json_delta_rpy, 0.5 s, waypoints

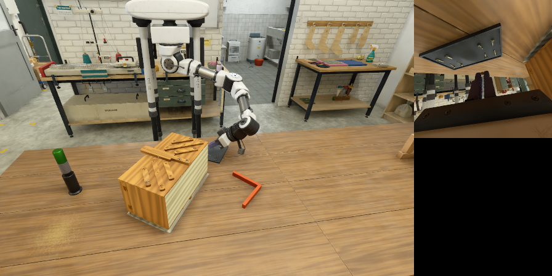R 665 157 819, -45 -59 -67, 80 -61 0, 6. Base. Camera 1471 -6 1380, -83 14 -54, 16 99 2

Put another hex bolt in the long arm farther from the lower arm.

{"arm": {"position": {"x": 86.8, "y": -54.2, "z": 159.9}, "rotation": {"roll": 10.7, "pitch": -19.9, "yaw": -7.7}, "grip": 0.00}, "base": {"forward": 0.0, "left": 0.2, "turn_left": 0.0}}
